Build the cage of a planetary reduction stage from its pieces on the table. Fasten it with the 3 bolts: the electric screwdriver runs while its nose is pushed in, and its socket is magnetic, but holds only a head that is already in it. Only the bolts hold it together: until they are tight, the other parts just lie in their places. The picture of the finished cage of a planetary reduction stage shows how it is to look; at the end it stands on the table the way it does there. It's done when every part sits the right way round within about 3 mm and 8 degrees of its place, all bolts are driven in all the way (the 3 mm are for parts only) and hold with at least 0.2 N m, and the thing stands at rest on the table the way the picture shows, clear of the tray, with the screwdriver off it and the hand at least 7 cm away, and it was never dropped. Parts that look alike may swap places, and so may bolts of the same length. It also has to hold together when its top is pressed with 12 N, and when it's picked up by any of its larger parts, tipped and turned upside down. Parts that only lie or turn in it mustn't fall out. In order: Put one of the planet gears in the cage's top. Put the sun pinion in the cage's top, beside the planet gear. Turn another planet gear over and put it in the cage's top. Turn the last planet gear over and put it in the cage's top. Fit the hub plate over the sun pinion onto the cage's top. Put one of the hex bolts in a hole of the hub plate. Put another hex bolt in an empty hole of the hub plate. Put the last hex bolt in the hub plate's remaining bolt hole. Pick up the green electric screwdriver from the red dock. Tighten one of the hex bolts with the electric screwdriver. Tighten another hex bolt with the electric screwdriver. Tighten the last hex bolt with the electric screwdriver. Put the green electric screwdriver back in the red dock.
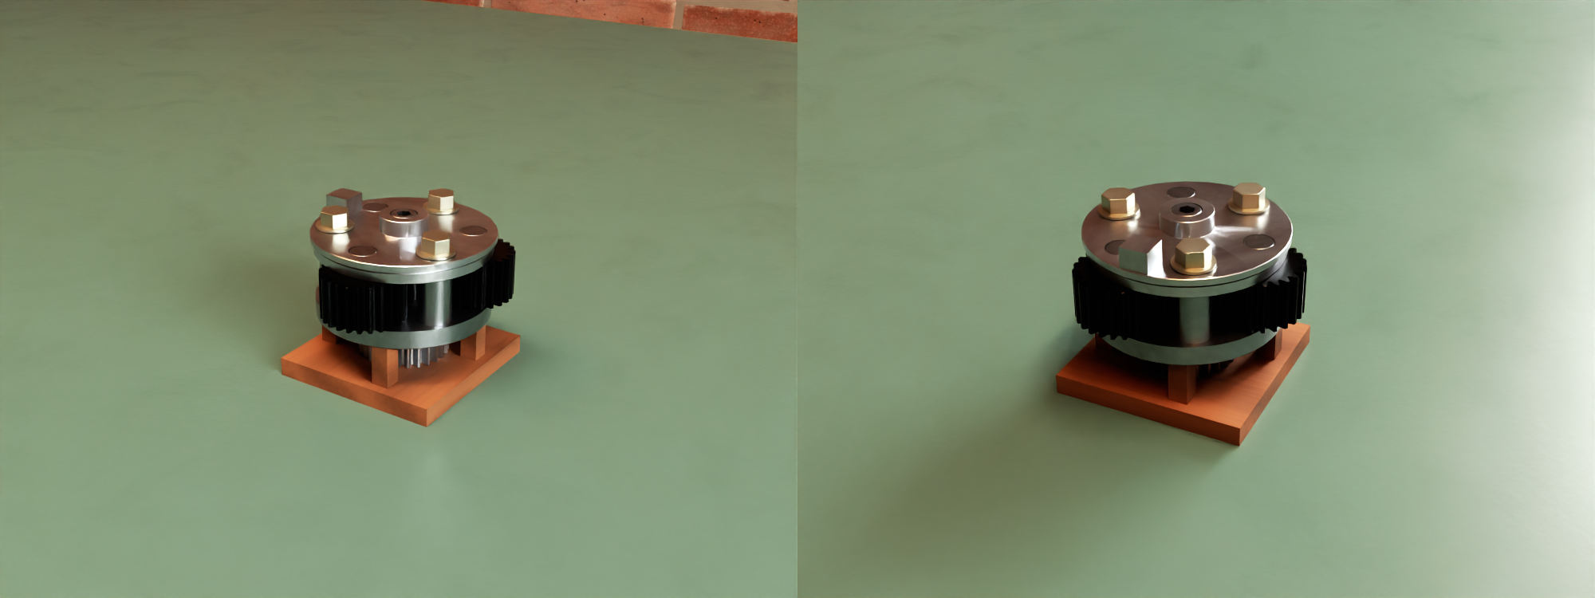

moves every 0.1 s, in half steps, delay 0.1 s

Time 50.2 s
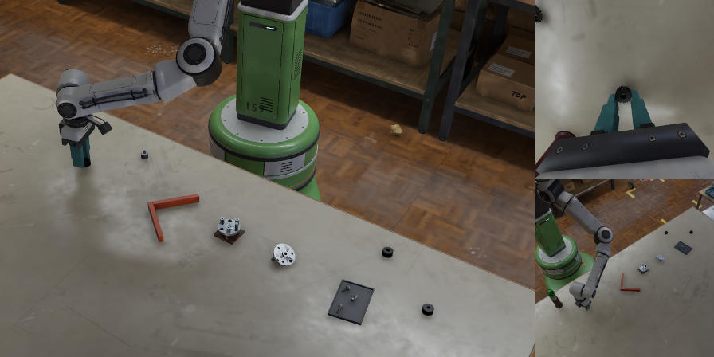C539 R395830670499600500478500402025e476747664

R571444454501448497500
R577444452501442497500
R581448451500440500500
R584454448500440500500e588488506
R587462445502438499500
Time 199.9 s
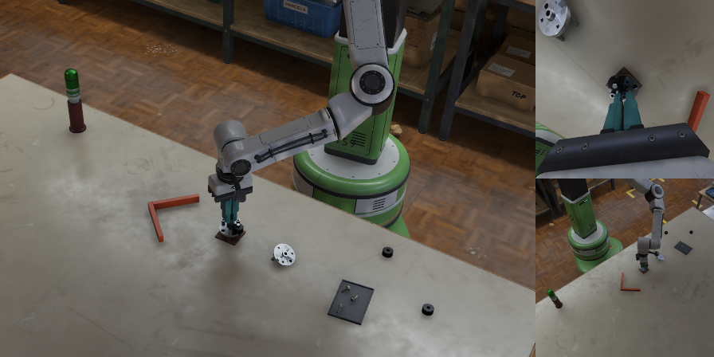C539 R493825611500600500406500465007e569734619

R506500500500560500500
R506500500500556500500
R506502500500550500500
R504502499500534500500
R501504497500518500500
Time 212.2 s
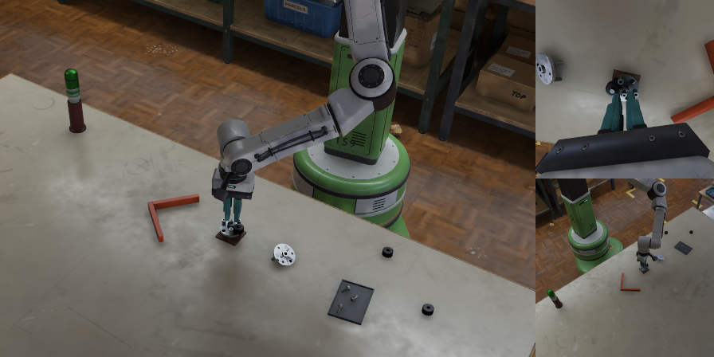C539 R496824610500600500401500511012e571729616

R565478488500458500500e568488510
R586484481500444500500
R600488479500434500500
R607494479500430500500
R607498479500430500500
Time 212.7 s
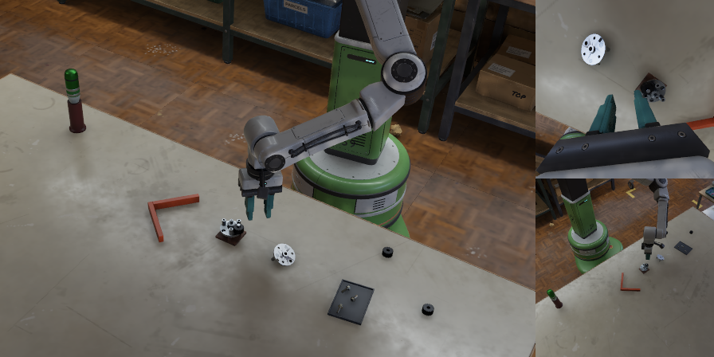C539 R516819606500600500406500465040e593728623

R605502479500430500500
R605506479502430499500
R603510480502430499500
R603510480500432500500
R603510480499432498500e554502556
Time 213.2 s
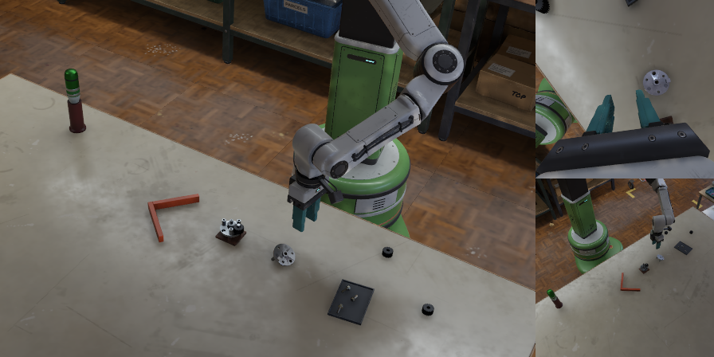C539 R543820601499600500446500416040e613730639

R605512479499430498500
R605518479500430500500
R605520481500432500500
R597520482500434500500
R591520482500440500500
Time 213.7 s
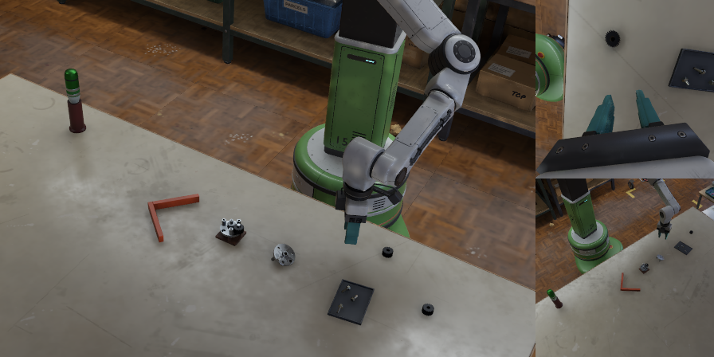C539 R571824595499600500506500400040e622733653

R575518485500452500500
R553512489499466498500
R529508493499480498500
hold
R502500499500498500500
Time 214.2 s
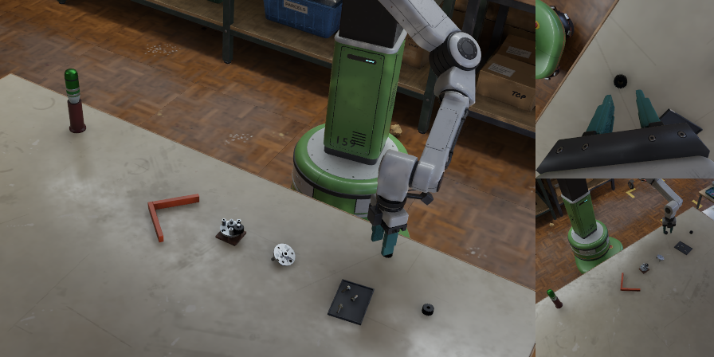C539 R585828592500600500539500408040e623735658

hold
hold
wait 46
R500500500499500503495
R500500500497502509500
R503500503492504519500
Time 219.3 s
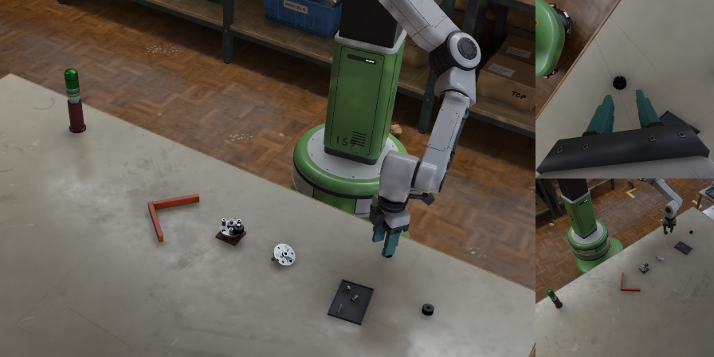C539 R585828592497600499538500408040e623735659

R504500507487504531505
R506500506484504543500
R506500506482506548500
R506502506480506550500
R506502506481506552500
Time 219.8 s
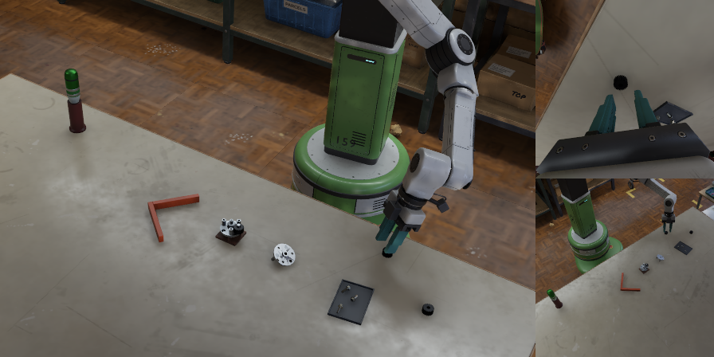C539 R587828594461591486534500406035e623743677

R508502506481506552500
R508504504482508550500
R506508504484506543500
R501516504488504533500
R501520502492502521500
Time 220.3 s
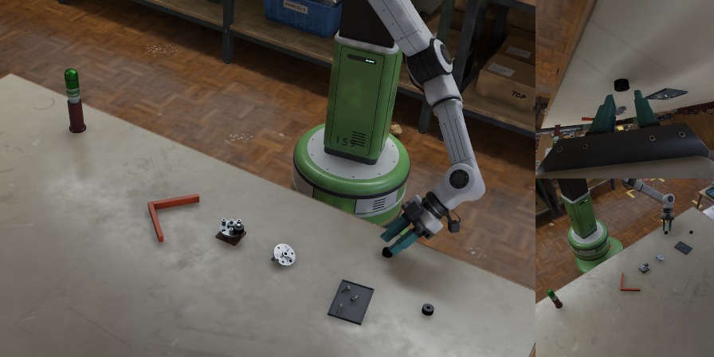C539 R589830595428566478529500404035e612753679

R500520500497502511500
R500516500
R501510502
R500504500
R500502500
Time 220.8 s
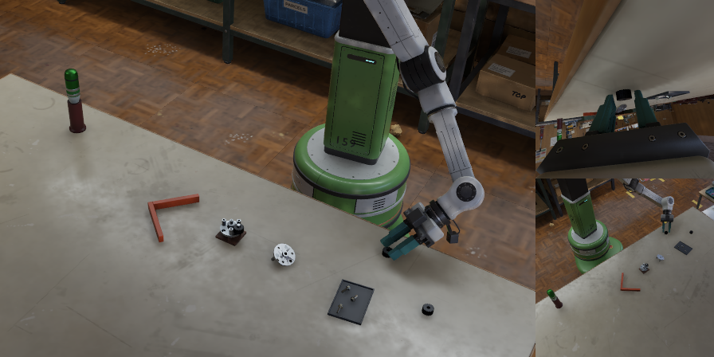C539 R589834595424561478528500404035e610754675

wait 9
R500498500500500500465
hold
R500500500
hold
hold
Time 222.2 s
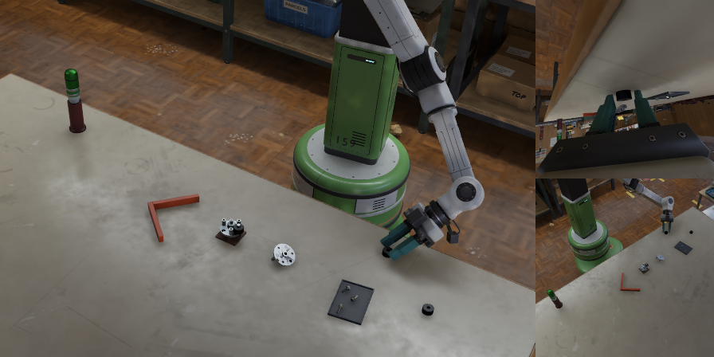C539 R589834595425562478528500404026e610754674

hold
hold
hold
R500498500499500498500
R500496500501500496500
R500492500503500489500
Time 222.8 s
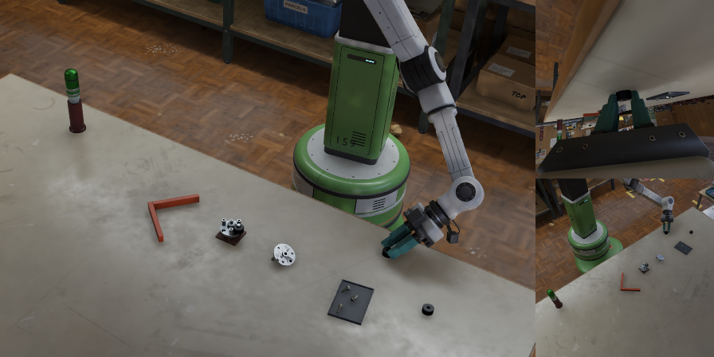C539 R589834595425563478528500404024e610754675

R500490500507500477500e529484524
R498490501510500465500
R498492501513500456500
R498496501515500449500
R497496499516502446500e549442463
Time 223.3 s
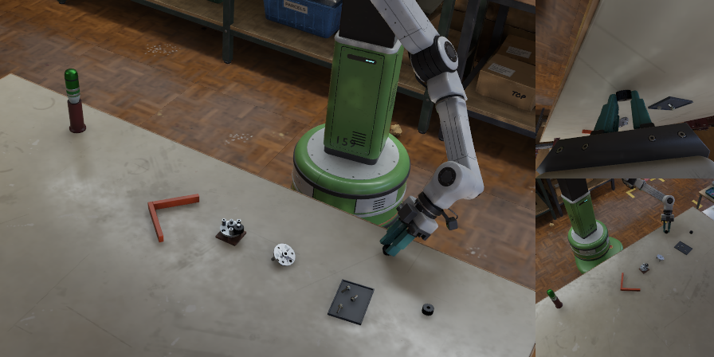C539 R588832595450585485529500404024e620747679

R499496498516502446500
R500498500516500445500
R498500501516500445500
R500500500516500445500
R502502499516498445500
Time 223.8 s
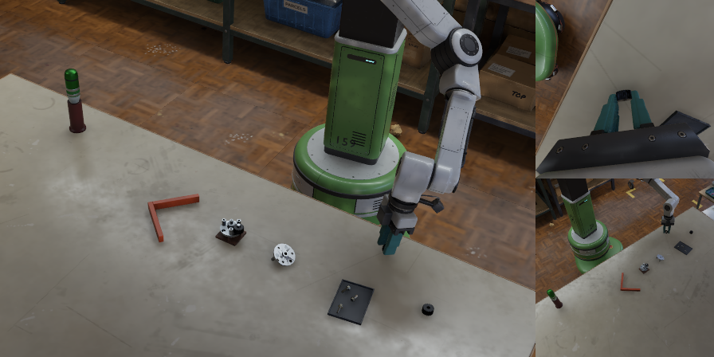C539 R588832595502600500527500404025e624734660

R500502500516498445500
R500504500516500445500
R501504502516500445500
R501504502516498446500
R501502502515498455500
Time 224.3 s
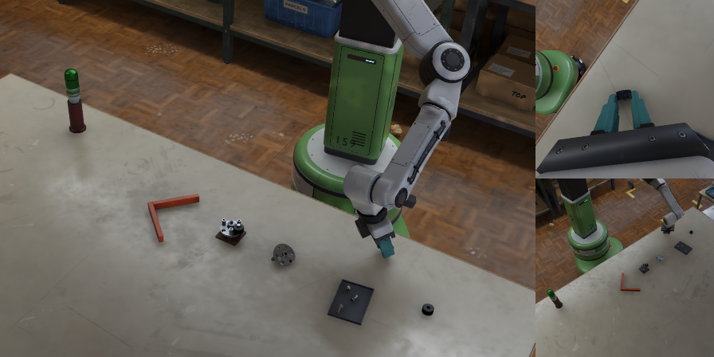C539 R588833595544589512528499404025e608732637

R501502502512500465500
R499504504506500479500
R499504504503500489500
hold
R500500500
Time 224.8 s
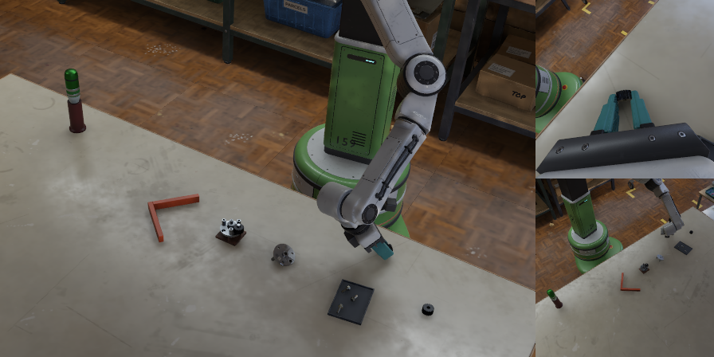C539 R588834595559579517528499404025e598734631

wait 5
R500502500
R500506500
R501508502
R499508503
R500500500
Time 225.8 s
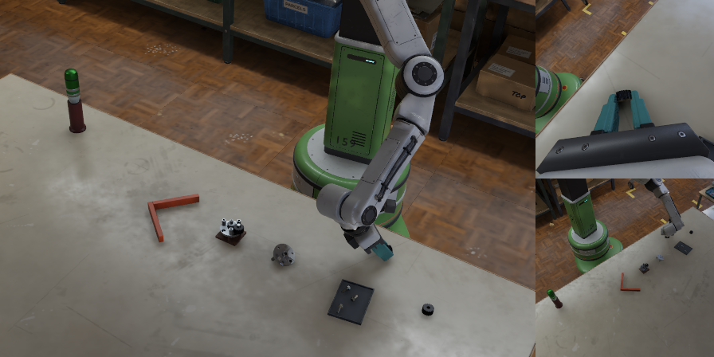C539 R588835595559579517528499404025e597735631

hold
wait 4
R501500502500500500514
R501500502500500500510
hold
hold
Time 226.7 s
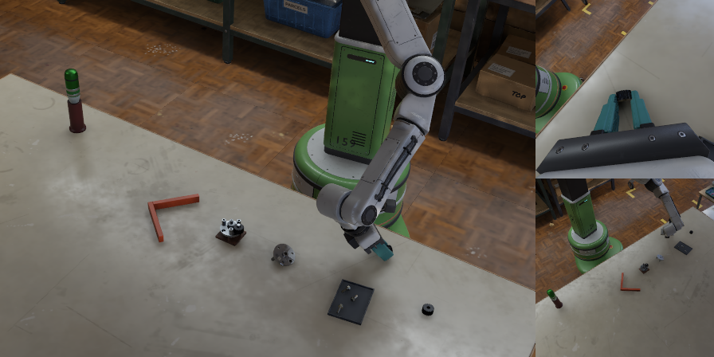C539 R588835595559579517528500404025e598735631

hold
hold
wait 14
R500498500500500506500
R499496498498500513500
R499494498493498525500
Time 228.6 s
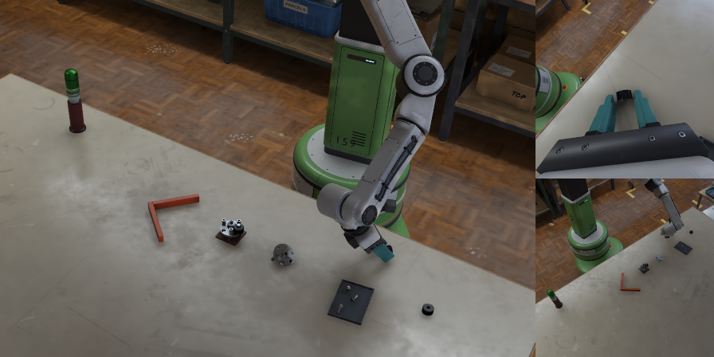C539 R588835595557581517528500404035e600734632

R500494500490498535500
R501494502487500544500
R496496501487500550500
R496498501485500553500
R497498499484500554500
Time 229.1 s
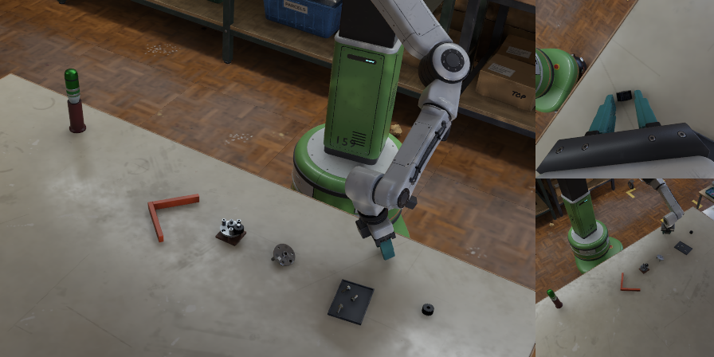C539 R588834595520598506528501404035e618733649

R497498499484500554500
R496498501485500553500
R498498501486500555500
R499498498484500555500
R499498498484500554500
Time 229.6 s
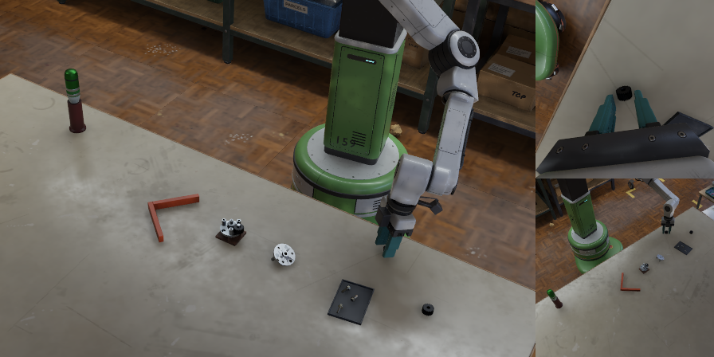C539 R587833595472596493528501404035e624740671

R498498501485500551500
R500498500484500549500
R500498500485498547500
R500500500487500540500
R499500503489500533500
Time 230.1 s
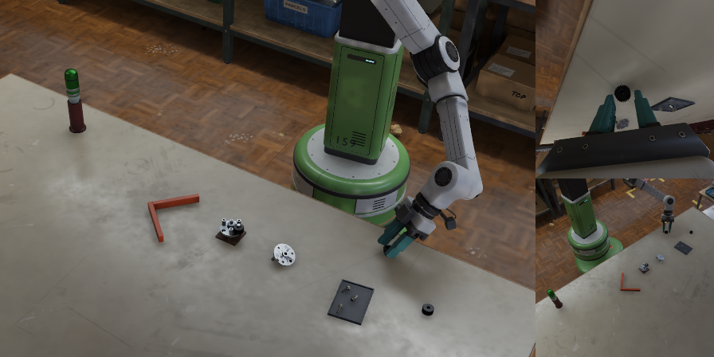C539 R587832595438576482528500404035e615751679

R499500503493500525500
R500500500495500516500
hold
R500500500499500503500
hold
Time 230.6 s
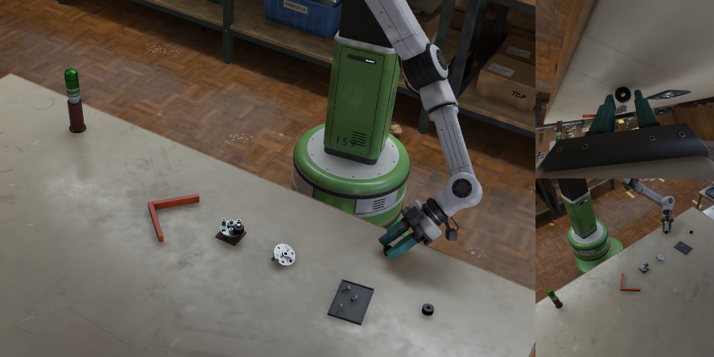C539 R587833595427564478528500404035e611754677

hold
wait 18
R501500502500500500465
hold
hold
R500500500
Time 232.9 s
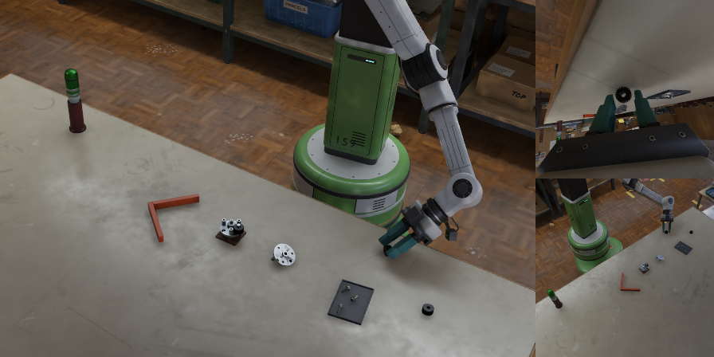C539 R587833595426564478528500404035e611754677

hold
hold
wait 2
R500498500
R500492500
R496484499501502497500
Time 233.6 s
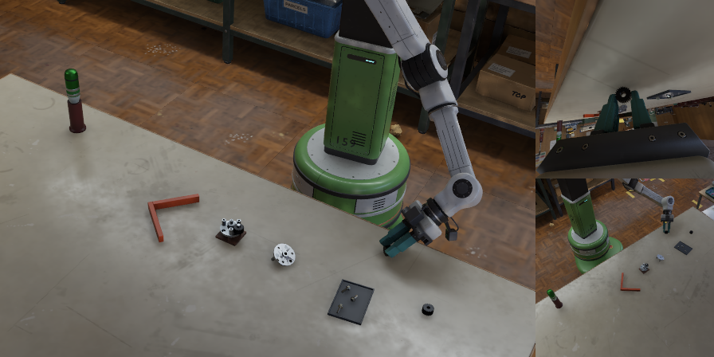C539 R587832595426564478528500404025e611754677

R485476505503504491500e523486518
R470472510505508484500
R450472516506510473500
R435476521507514464500
R428478525508518460500
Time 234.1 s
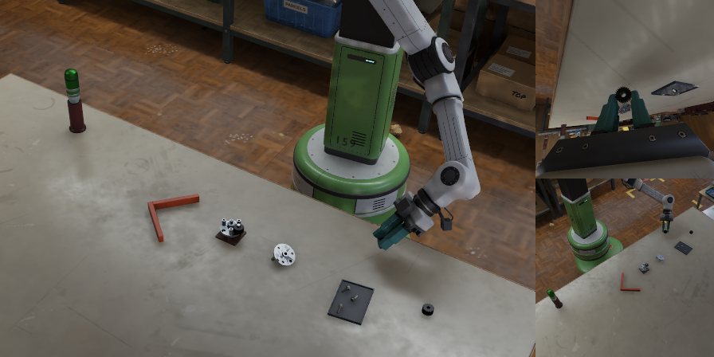C539 R579826597436576485522500403024e618749682

R426480524507522458500
R427482521506528458500e526454431
R428484519502536461500
R428488519499546465500
R429490521496554468500
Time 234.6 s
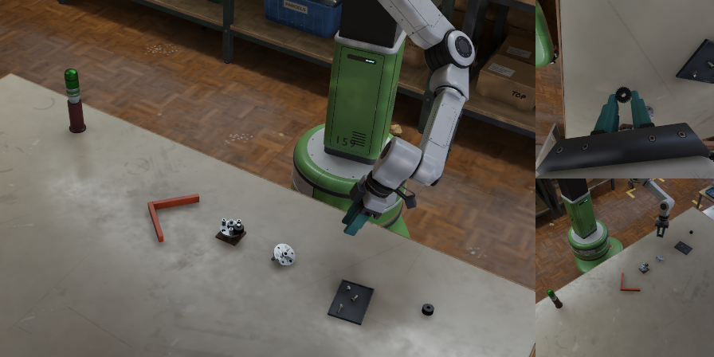C539 R558822603469595502492500400024e623739665

R431490520494560468500
R433492519490562470500
R433494521487562473500
R434494523485560473500
R433494521482562476500
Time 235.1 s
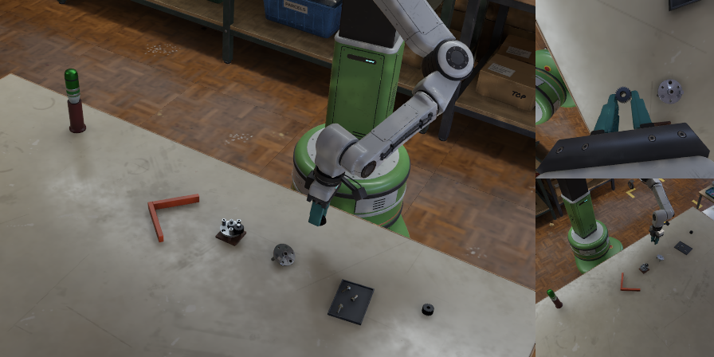C539 R541820609498600501441500420024e612733641

R431494522479562479500
R433494519477562482500
R431496520476562485500
R431498522475560487500
R430498522472554490500
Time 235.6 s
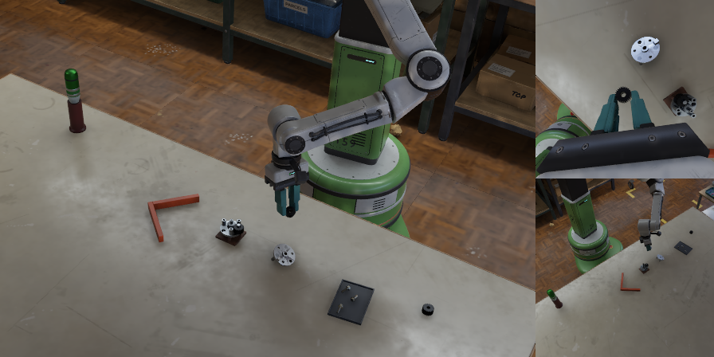C539 R525819614509598481409500459024e595730625

R428500523470544493500
R426504524468534493500
R425504522465524494500
R425506522463518497500
R433510519468516498500
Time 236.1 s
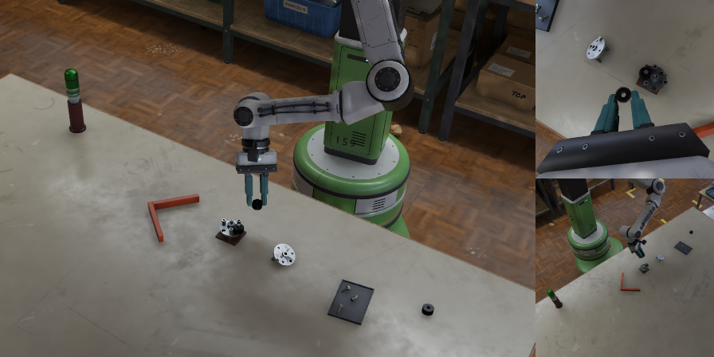C539 R505820619504587452400500491024e572736621

R445516518472514498500
R461522510481510500500
R478526503488504502500
R491522499
R497516499
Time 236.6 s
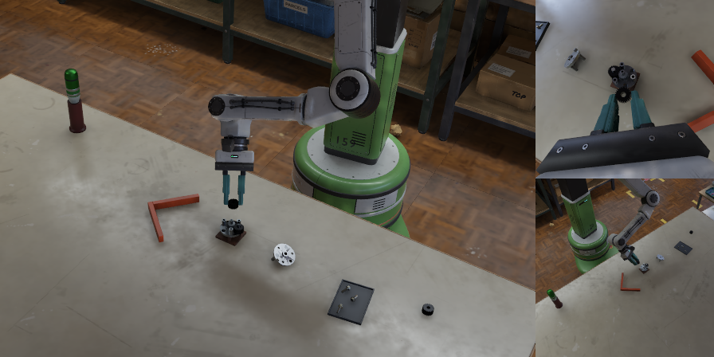C539 R495826622500577436400500500024e560742624

R500508500
hold
hold
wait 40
R499500498
R501502496499502498500
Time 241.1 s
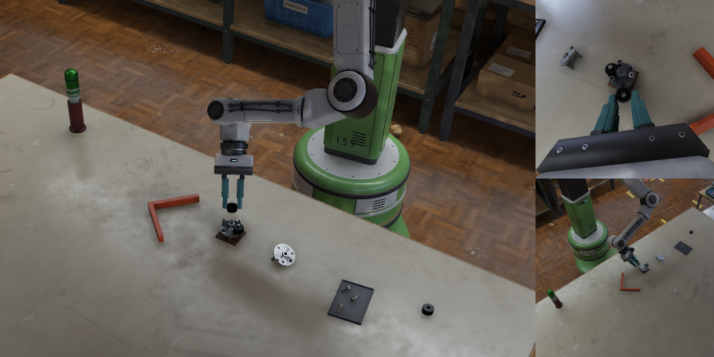C539 R494827622500577436400500500024e560742624

R501506491
R501508485500504500500
R502510480
R502510480500504500500
R501510485
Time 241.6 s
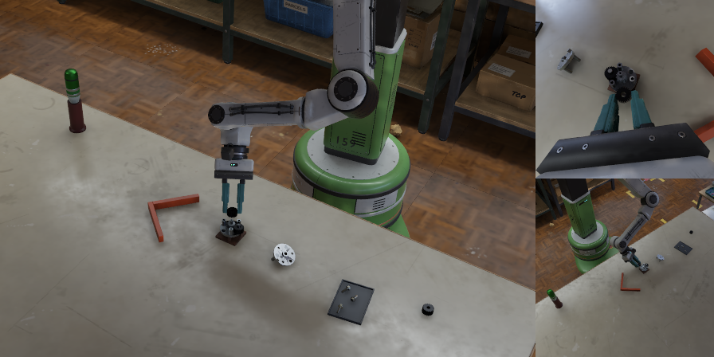C539 R495829618499577436400500502024e560741624

R501506489
hold
R499500498
hold
hold
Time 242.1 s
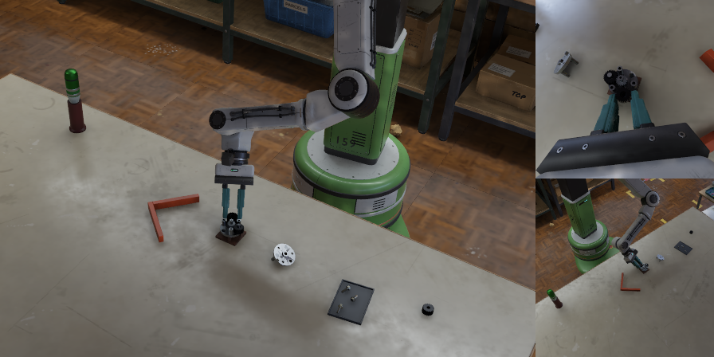C539 R495831616498577436400500503024e561741623

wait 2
R501500502
R501502502
R500504500
R500504500
R500504500
R500504500
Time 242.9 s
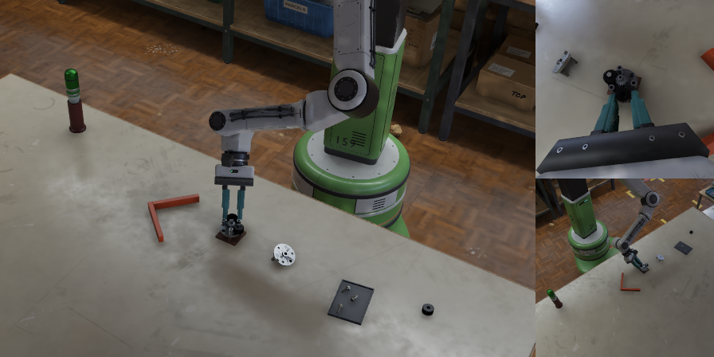C539 R495831616498577436400500503024e560741624

R500500500
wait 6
R500500500500500500514
R500500500501500502506
hold
hold
hold
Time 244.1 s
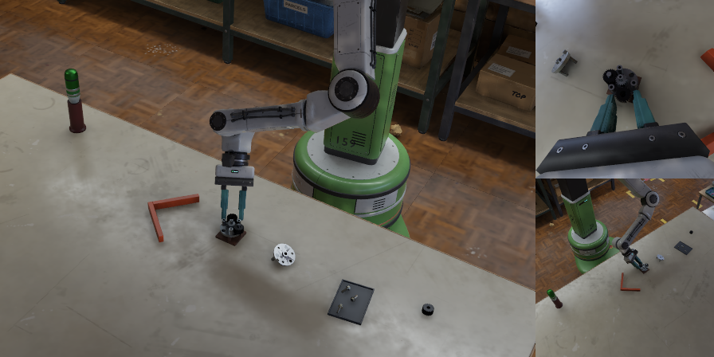C539 R495832616498577436400499503039e561741624

hold
hold
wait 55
R501494502
R501486502
R501474502502500499500
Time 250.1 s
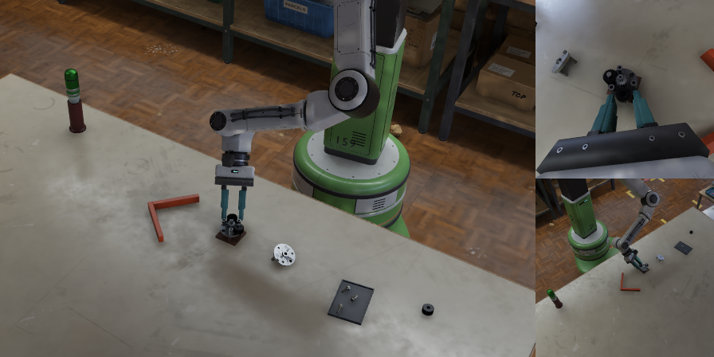C539 R495831616498577436400499503030e561741623

R501464502
R501458502510500499500
R501460504520500498500
R500466500531500499500
R500474500542500499500
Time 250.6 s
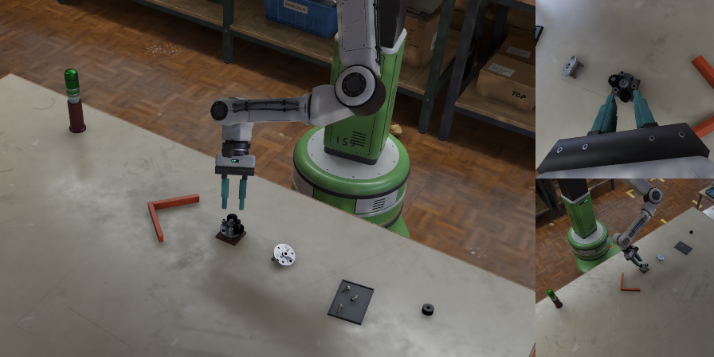C539 R495822617498583445400500503030e566734619

R502476499550500499500
R502480499552500498500
R500482500550500499500
R497482499546500498500
R497486499537500499500
